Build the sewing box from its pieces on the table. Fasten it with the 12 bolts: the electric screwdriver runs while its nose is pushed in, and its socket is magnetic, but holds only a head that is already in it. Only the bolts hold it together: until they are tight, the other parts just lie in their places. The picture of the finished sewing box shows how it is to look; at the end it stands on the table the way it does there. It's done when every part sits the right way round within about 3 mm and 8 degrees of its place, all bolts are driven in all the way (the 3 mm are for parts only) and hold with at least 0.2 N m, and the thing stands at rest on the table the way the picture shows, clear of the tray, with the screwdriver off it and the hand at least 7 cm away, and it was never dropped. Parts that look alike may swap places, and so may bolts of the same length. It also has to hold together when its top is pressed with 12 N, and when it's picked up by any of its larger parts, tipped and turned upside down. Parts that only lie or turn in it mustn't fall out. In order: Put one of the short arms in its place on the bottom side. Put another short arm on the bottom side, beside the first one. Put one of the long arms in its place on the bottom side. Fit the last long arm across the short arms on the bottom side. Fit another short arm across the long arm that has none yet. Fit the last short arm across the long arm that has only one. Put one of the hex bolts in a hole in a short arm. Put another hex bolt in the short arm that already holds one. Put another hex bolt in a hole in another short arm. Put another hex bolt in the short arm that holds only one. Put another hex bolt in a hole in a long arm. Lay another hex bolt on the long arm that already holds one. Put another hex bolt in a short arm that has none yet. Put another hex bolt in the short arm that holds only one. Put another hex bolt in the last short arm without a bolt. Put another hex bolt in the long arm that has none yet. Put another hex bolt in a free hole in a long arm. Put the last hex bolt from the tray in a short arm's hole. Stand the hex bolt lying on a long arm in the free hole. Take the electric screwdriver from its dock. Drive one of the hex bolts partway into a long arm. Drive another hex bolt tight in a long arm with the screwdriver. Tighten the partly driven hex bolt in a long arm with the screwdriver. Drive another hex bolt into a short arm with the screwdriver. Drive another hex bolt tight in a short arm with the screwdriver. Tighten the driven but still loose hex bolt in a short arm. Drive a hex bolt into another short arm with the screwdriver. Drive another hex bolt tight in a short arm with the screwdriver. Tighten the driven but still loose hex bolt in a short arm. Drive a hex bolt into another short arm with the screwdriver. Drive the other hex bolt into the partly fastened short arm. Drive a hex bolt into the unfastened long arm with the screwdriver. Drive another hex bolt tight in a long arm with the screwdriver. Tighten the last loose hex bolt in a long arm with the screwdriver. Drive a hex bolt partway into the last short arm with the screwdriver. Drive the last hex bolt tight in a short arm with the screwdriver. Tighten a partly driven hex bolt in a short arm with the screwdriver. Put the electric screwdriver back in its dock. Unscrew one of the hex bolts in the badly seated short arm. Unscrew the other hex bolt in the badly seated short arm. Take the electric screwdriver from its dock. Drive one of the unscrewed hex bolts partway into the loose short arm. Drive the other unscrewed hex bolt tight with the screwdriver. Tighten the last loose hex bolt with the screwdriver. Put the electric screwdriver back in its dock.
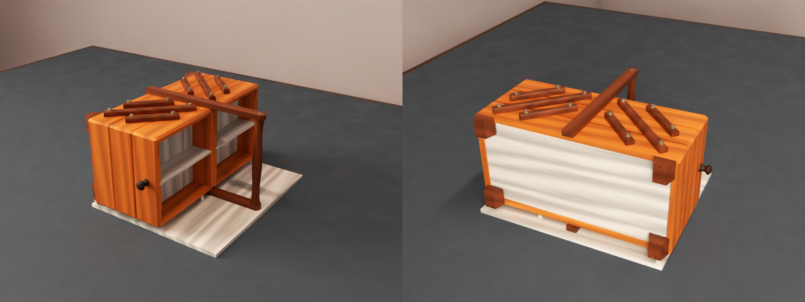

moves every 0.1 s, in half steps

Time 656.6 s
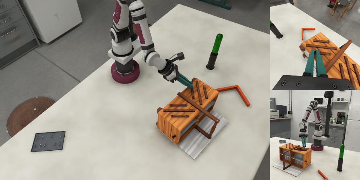C551 R556687405573568493496494400006

R498508501493500500500
R498510501493500500500
R500500500500500500500
R498500501501500502500
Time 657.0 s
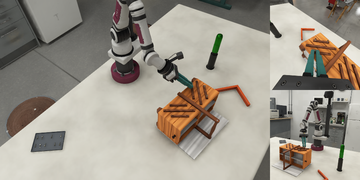C551 R556687405574567491495491400006

hold
hold
hold
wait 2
R500500500498500501500
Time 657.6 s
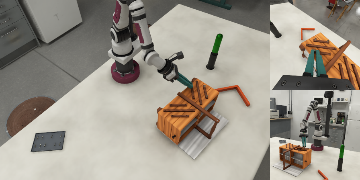C551 R555687405573568490496491401006

R500496500
R498490501
R497490500
R499492498
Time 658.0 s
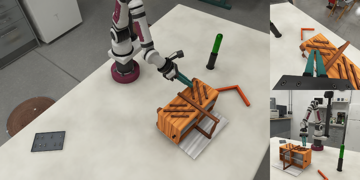C551 R555686405573568490496490401006

hold
R500498500
hold
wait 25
R500504500502500503500
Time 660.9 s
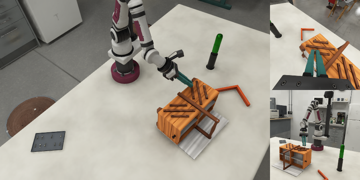C551 R555685405573568490496490401006

R500508500505500506500
R501508502505500504500
R503506500
hold
